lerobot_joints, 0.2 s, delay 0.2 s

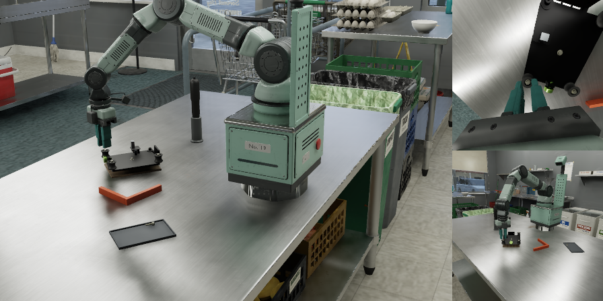R joints 1 63 20 77 -26 44 -45, 572 77 80, 0 0 -100, -96 29 0, 18. Camera -629 1469 713, 44 -83 -35, -88 -47 -2
{"j1.pos": 1.2, "j2.pos": 63.4, "j3.pos": 20.2, "j4.pos": 77.1, "j5.pos": -26.4, "j6.pos": 44.2, "j7.pos": -45.0, "grip.pos": 19}

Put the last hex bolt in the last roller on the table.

{"j1.pos": 4.9, "j2.pos": 63.2, "j3.pos": 27.8, "j4.pos": 80.8, "j5.pos": -36.2, "j6.pos": 45.0, "j7.pos": -75.2, "grip.pos": 14}
